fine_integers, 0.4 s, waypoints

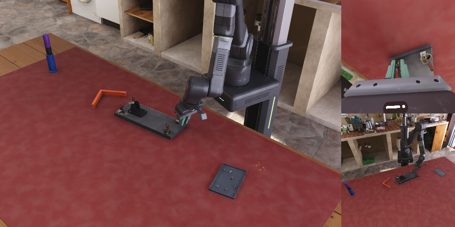R 423 126 39, 3 -33 -94, 99 11 0, 12. Base. Camera 1080 1170 971, -40 -70 -59, -87 50 0
42296,12635,3931,19153,21377,-3336,1218,0,0,0

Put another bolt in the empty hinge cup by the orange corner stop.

42166,13426,7745,19145,21384,-3337,1218,-10,16,0
